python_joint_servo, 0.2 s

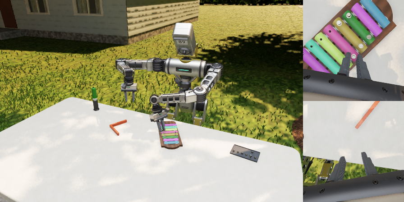R joints 87 80 -82 122 -88 94 25, 349 -330 153, 0 0 -100, 31 -95 0, 40. L joints 74 -8 -89 63 -119 100 -51, 472 -40 37, 15 31 -94, 85 -52 -3, 16. Torso joints 346. Base. Camera 1642 364 835, -84 -34 -43, -37 93 -2
right.servo_j([1.518, 1.389, -1.432, 2.135, -1.534, 1.644, 0.437])
right.gripper.move(0.040)
left.servo_j([1.296, -0.137, -1.561, 1.104, -2.084, 1.742, -0.884])
left.gripper.move(0.016)
torso.move(0.346)
base.move(0.000, 0.000, 0.000)

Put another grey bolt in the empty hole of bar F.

left.servo_j([1.301, -0.136, -1.558, 1.108, -2.081, 1.747, -0.883])
